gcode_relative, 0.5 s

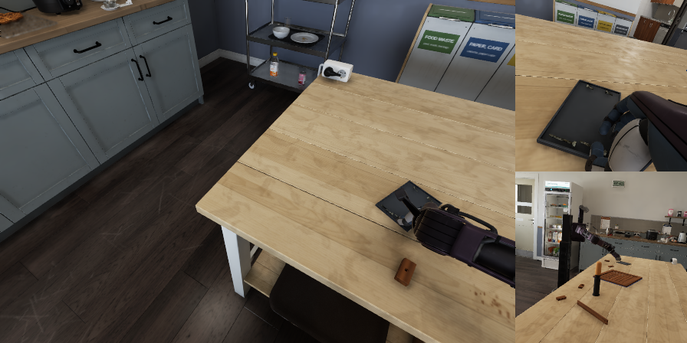R 545 -230 782, 34 28 -90, 67 -74 2, 4, tips 15 27 91, 15 52 91, 5 36 62, -8 33 56, -17 33 50. Base. Head 16 47. Camera 128 20 1301, 65 19 -73, 28 -96 0

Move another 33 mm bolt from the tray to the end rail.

G91 G1 X5.2 Y-2.2 Z-15.9 A0.3 B0.1 C-0.6 S3.8
